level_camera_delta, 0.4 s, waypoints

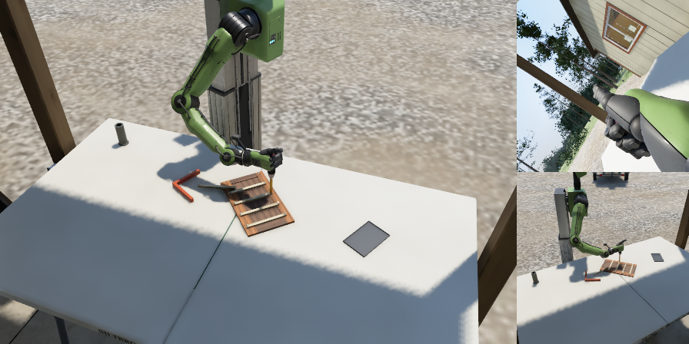R 98 993 1280, 93 -12 36, 35 -7 -93, 0, tips 65 95 80, 23 34 63, 5 31 58, -11 30 58. Base. Camera 1197, -1 65 76, 100 1 0

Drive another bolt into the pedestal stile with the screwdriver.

R498503499501501499500t499501500i499504497m500505498r500503495 B500500500
